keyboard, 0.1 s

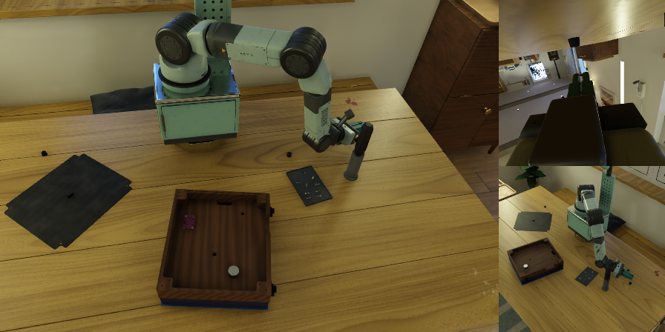R 433 901 1049, 79 24 56, -58 0 82, 6. Camera 973, 3 73 68, 100 -5 0

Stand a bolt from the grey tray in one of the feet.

> f8 s1 x6
